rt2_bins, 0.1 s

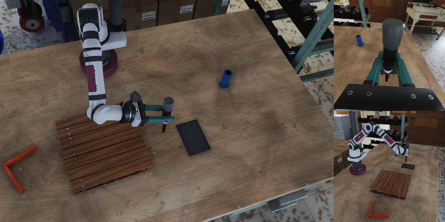R 484 152 256, 7 94 -34, 100 -8 0, 29. Camera 1003 -117 1210, -47 24 -85, 32 94 8

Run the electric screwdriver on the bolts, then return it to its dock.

0 124 147 128 129 127 136 254
